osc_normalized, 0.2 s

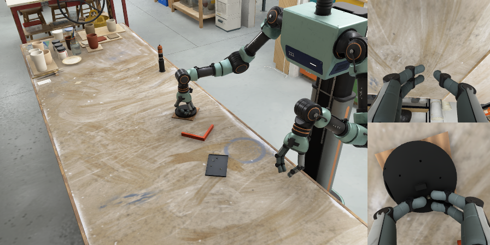R 508 -460 20, 0 0 -100, -53 85 0, 7, tips 0 -13 129, 12 12 130, -12 11 130. L 500 360 226, 36 10 -93, -18 98 4, 17, tips 0 18 146, 12 -16 146, -12 -16 146. Base. Camera 1213 1050 1108, -34 -75 -57, -89 45 -6

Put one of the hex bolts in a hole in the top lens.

[0.000, 0.001, 0.018, 0.000, 0.000, 0.000, 0.87, 0.000, 0.000, 0.000, 0.000, 0.000, 0.000, 0.000, 0.000, 0.000, 0.000, 0.000, 0.000, 0.000, 0.000, 0.000, 0.73, 0.000, 0.000, 0.000, 0.000, 0.000, 0.000, 0.000, 0.000, 0.000, 0.000, 0.000, 0.000]
